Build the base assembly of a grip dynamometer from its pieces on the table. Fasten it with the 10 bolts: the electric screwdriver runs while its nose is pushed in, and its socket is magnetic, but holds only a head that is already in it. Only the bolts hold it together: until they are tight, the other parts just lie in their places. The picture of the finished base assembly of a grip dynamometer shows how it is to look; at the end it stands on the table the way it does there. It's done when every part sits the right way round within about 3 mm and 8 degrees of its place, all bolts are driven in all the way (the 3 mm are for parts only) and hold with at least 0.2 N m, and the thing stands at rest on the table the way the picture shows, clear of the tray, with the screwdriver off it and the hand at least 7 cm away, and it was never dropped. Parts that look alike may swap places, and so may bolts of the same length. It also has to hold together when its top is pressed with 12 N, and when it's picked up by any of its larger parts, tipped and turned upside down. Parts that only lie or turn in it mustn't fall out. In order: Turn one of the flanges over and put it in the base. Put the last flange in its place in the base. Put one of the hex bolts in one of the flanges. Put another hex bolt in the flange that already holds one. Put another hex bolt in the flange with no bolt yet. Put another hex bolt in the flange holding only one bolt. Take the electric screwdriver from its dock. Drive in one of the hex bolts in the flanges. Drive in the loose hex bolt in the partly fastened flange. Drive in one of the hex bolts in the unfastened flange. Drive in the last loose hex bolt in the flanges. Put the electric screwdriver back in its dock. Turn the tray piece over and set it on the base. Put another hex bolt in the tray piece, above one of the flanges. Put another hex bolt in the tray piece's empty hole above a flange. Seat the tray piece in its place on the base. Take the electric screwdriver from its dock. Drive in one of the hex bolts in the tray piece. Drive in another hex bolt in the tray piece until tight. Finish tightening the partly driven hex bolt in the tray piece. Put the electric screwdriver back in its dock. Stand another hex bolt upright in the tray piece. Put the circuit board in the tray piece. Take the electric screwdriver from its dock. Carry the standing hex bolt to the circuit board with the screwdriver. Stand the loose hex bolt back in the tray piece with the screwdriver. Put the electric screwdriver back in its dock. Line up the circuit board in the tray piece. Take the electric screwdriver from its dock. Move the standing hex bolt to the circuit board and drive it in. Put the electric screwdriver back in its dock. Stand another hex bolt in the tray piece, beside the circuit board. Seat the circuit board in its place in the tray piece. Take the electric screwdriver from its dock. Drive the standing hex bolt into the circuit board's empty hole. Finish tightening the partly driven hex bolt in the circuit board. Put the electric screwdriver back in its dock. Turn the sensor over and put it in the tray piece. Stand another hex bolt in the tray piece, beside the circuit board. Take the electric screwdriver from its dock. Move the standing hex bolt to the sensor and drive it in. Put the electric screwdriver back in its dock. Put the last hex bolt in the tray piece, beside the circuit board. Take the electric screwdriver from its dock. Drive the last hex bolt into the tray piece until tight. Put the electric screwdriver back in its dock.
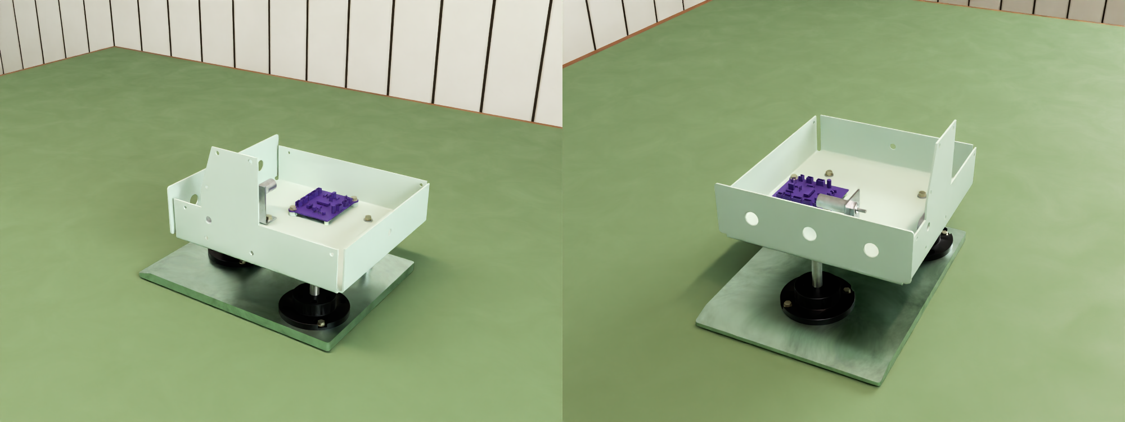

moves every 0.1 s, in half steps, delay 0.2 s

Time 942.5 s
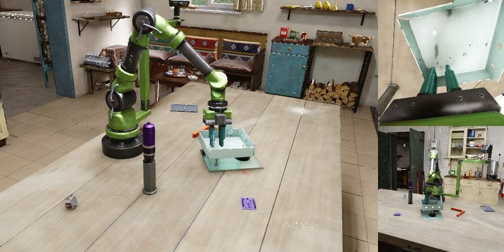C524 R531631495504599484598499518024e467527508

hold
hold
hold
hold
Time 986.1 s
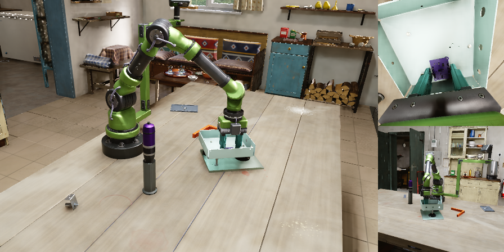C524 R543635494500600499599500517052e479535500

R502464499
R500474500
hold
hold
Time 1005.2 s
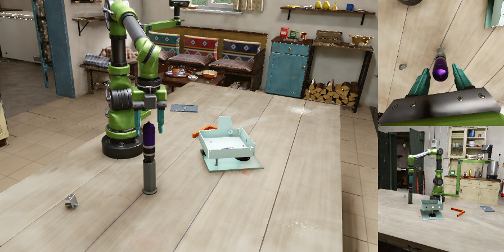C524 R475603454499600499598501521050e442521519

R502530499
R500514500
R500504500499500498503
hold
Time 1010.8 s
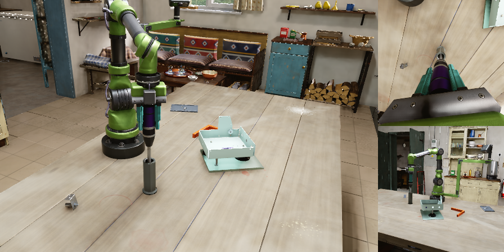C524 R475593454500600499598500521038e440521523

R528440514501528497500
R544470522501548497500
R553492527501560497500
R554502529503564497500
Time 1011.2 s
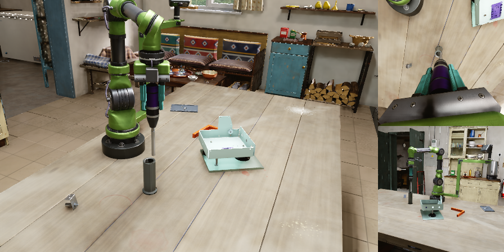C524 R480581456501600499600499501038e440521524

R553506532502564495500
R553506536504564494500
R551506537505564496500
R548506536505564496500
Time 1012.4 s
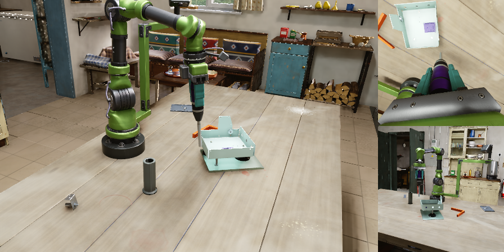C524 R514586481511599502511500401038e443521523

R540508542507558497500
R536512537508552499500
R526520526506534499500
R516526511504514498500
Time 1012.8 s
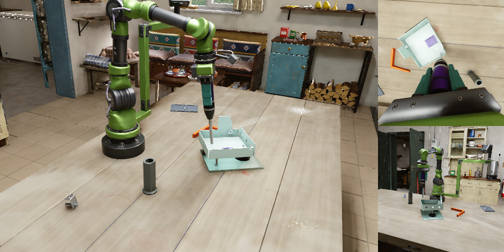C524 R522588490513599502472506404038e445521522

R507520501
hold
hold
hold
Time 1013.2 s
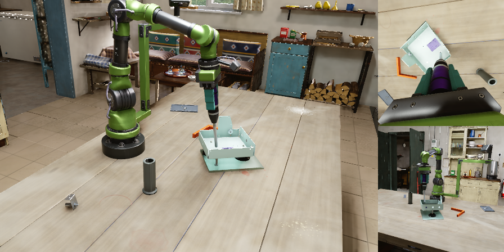C524 R524592490514599503469507405038e446521520

R500498500
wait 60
R500500500
R500508500
R499516503
R500516504499500498500
R502514504
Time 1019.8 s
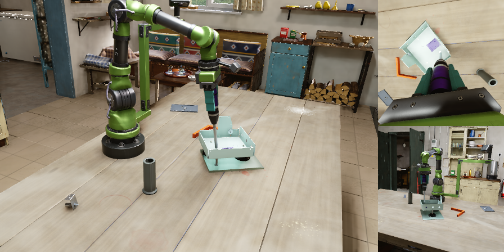C524 R524594491514599503469507405038e446521520

R503510501
R500506500
R500502500
R500502500
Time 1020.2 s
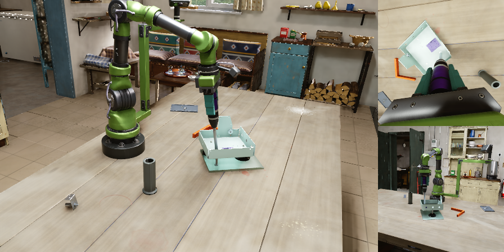C524 R524597491515599503469507405038e447521520

hold
R502500499
R504500500
hold
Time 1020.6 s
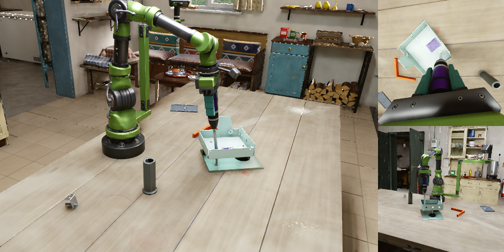C524 R524598491515599503469507405038e447521520

R505498502
hold
R507500501501500502500
R509500500500500504500
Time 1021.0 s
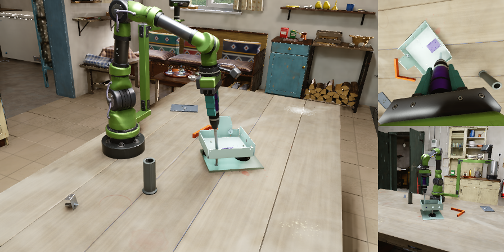C524 R525597491514599502469507405038e447521519

R512500503499500507500
R514500503498500510500
R517500504498500512500
R516500502498502512500
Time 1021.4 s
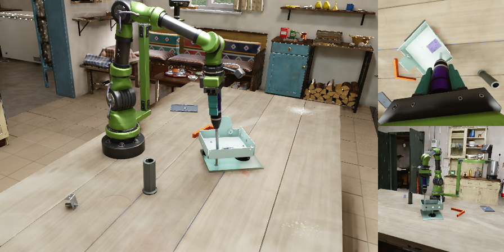C524 R528597492507600501469504405038e451522515

R515502504498500510500
R512502503498500510500
R507502501
hold
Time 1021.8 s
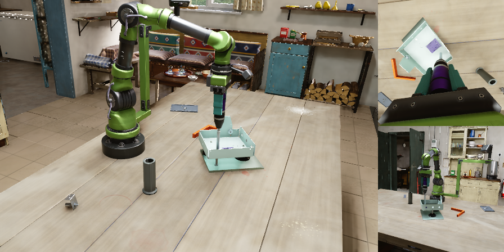C524 R531597492500600500468500405038e457523511

R500502500
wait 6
R500500500
R500496500500498500500
R500496500500484500500
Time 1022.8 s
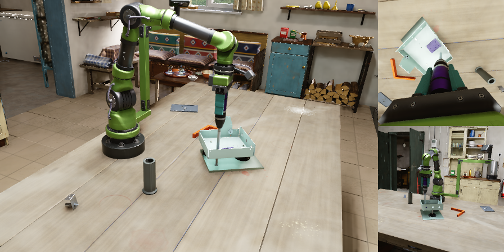C524 R531597492499600500468500405038e457523511

R502496499500468500500
R501498497500456500500
R499498498500448500500
R500498500500444500500
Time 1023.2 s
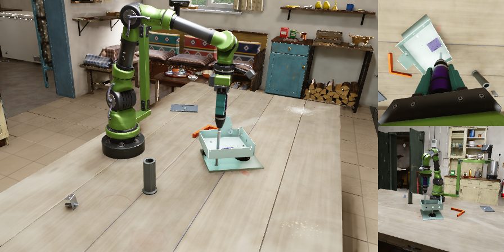C524 R531597492499600500493500400038e458524510

R500498500500444500500
R500498500500452500500
R500498500500462500500
R500500500500478500500
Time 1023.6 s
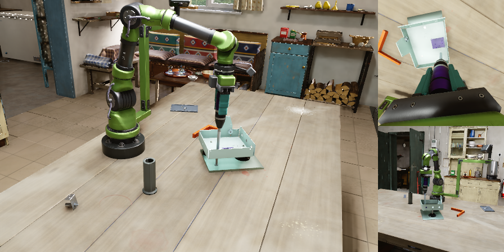C524 R531597492499600499527499404038e457524510

R500500500500492500500
hold
hold
hold
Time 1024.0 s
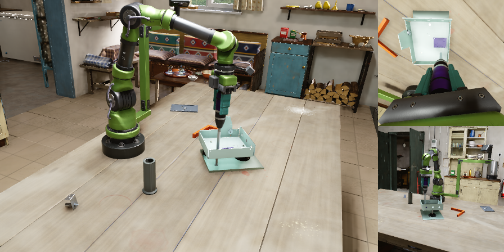C524 R531597492499600499537499407038e457524510

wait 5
R500500500500504500500
R502500499500510500500
R502498499500514500500
R500498500500516500500
R500496500500516500500
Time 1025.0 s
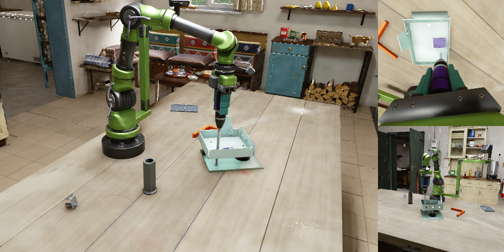C524 R531597492499600499529500404038e458524510

R500496500500516500500
R500494500500516500500
R500494500500516500500
R500494500499514498500
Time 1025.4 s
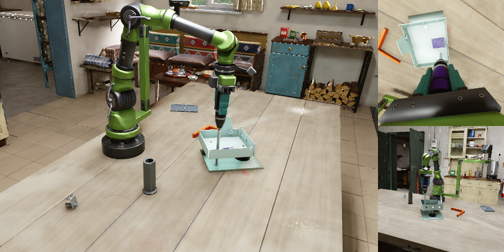C524 R531597492499600500519500402038e458524510

R499496498499514498500
R499496498500516500500
R500496500501516502500
R502496499501512502500
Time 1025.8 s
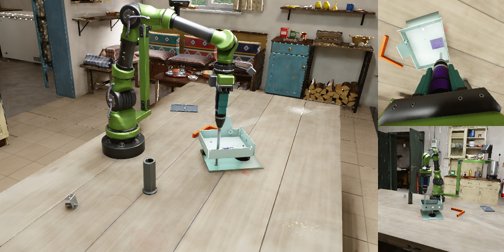C524 R531596492499600500508500400038e457523510

R500494496
R502494490506500499500
R503496481513500501500
R504500474517500504500
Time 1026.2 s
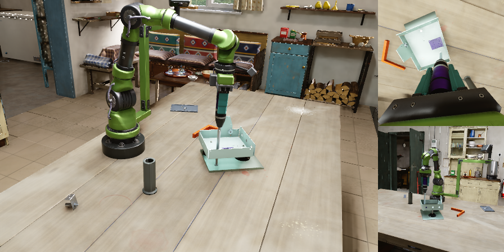C524 R531596491499600502503502400038e458524510

R505502472519500503500
R503502477516500502500e513512464
R501502487
R501504497
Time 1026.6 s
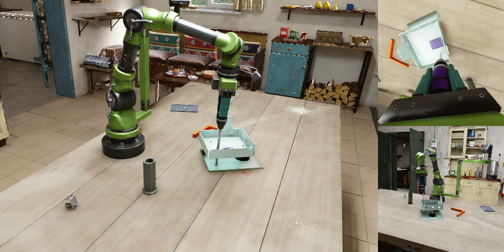C524 R532596486497599514503514401038e462526503

R501504502
R500502500
R500500500
R499498503
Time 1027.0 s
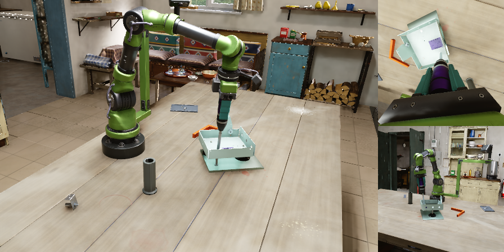C524 R532597485497599515503515401038e462527502

R500498504
R500498504
R500500504
R501498506
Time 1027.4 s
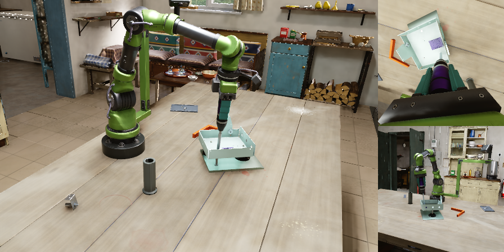C524 R532598486497599515503515401038e462526502

R499498507498500501500
R498498510493500499500
R498498512490500498500
R499496513490500498500
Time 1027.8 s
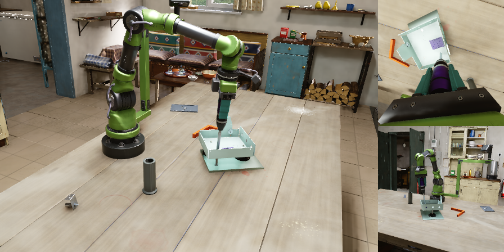C524 R532598488497599511503511401038e461526504

R497496514488500498500
R496498517488500498500
R496498517488500497500
R498498512490500498500
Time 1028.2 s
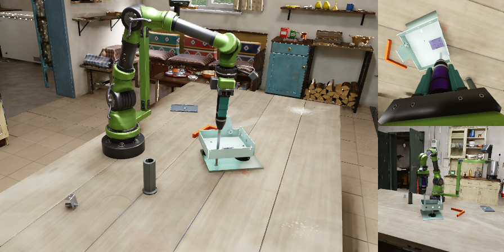C524 R531597491498600503503503400038e459524508

hold
R500498500
hold
hold
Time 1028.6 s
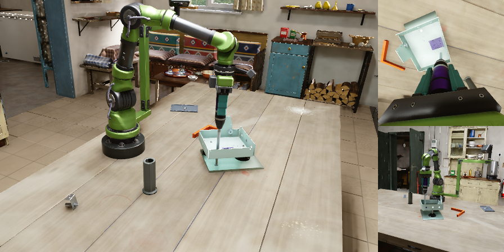C524 R531597492499600500503500400038e458524510

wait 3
R500498500500498500500
R500498500500474500500
R501498502498444501500
R501498502500428500500
R502498499500424500500
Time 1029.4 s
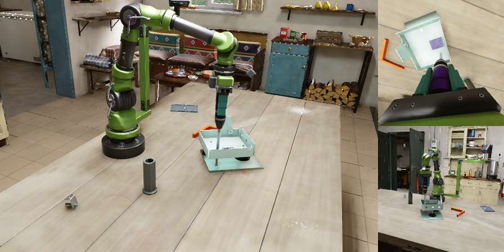C524 R531597492499600500516500401038e458524510

R502498499500424500500
R500498500500424500500
R500498500500422500500
R500498500500422500500
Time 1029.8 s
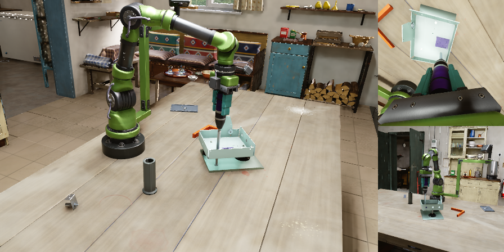C524 R531598492499600499566500425038e457524509

R502498499500424500500
R502498499500424500500
R502496499500422500500e496502491
R500496500500422500500
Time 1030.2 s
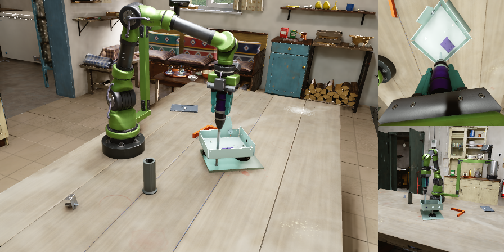C524 R531598492499600498596500472038e457524509

R500498500500424500500
R500498500500424500500
R500498500500424500500
R500498500500422500500
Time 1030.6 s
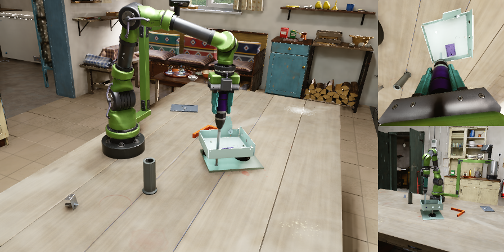C524 R532598492500600498596500528038e457524507

R500498500500422500500
R500498500500424500500
R500498500500424500500e497502488
R500498500500422500500
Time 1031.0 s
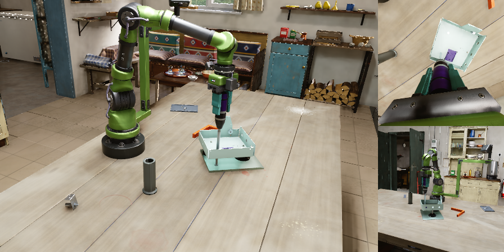C524 R532598492501600498561501579038e456524506

R500498500500422500500
R500498500500424500500
R500498500500424500500
R500498500498424501500
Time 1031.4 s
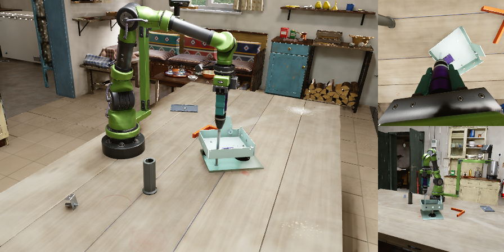C524 R532598492502600499515501599038e455524504

R501498502498422501500
R500498500500422500500e497504484
R500498500500424500500
R500498500500424500500
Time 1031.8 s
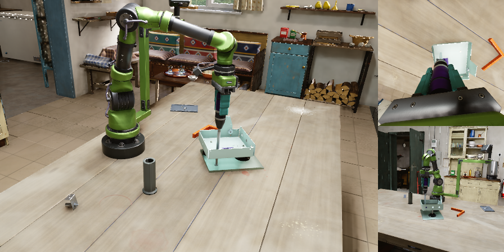C524 R532598493501600500453501588038e455525502

R498498501499422498500
R498498501499422498500
R500498500500424500500e498506479
R500498500500426500500
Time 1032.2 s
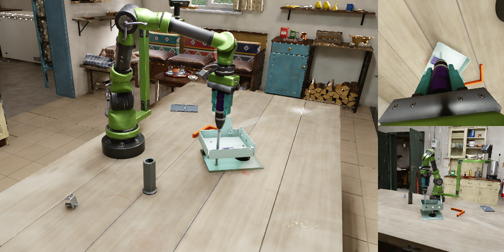C524 R531598493501600500417501555038e454525499

R500498500500448500500
hold
hold
R500498500499500498500
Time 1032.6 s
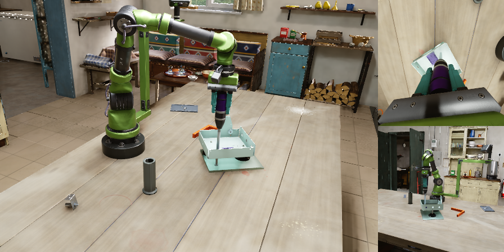C524 R531598493501600501401500514038e455527496

hold
hold
hold
hold
